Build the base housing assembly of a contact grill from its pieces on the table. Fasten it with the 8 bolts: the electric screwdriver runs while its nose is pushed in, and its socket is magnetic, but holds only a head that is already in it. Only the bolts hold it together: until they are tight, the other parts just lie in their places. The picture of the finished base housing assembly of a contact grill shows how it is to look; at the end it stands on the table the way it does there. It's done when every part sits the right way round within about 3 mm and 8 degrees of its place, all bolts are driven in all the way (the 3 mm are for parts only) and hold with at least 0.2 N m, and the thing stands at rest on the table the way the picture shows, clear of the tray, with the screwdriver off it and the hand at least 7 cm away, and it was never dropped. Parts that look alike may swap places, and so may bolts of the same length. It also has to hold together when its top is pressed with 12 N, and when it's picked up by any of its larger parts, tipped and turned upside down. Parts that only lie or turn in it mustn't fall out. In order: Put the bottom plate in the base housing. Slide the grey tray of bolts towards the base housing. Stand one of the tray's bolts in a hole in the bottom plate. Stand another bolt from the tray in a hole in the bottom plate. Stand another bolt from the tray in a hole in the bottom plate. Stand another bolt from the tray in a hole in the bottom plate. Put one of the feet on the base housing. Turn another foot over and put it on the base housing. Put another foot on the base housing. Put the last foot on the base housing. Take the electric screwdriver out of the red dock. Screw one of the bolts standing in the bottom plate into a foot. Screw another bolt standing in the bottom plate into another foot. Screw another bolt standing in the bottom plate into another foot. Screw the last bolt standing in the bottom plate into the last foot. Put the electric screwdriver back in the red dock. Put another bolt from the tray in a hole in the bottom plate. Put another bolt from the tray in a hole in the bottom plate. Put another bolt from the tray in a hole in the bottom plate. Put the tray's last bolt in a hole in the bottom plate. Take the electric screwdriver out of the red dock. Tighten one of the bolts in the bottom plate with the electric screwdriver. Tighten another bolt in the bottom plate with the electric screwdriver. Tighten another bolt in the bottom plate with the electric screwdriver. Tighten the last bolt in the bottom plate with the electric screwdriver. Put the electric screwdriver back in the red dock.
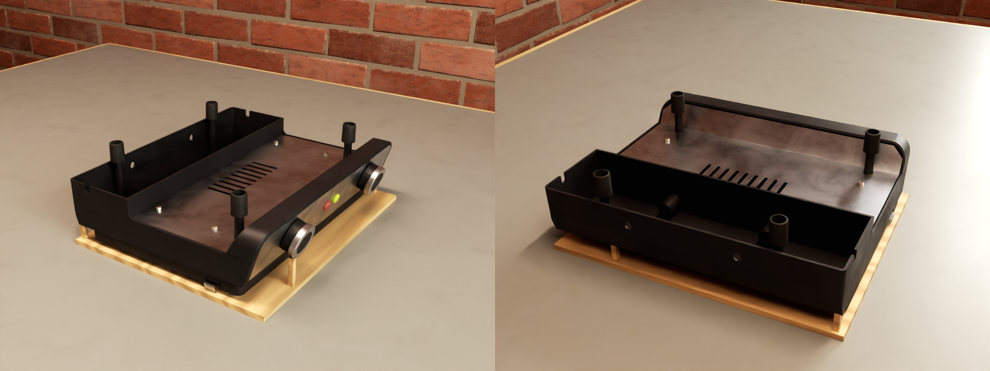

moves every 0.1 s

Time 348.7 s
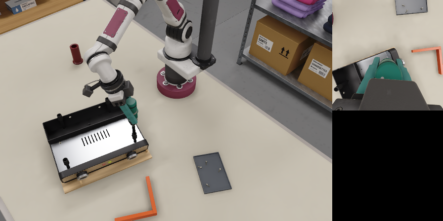C549 R473695410532595500504499400035

hold
R500506500
hold
R500507500
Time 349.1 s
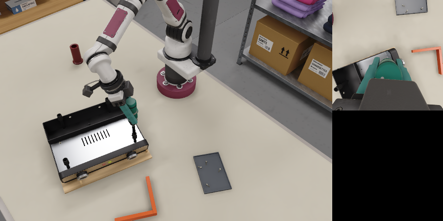C549 R473695410532595500503499400035

hold
hold
hold
hold
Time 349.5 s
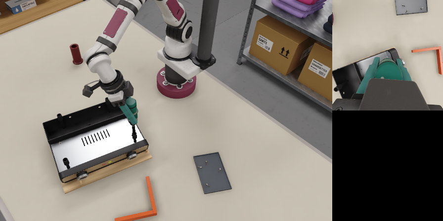C549 R473696410532595500503499400035

R500506500
hold
R500506500
hold
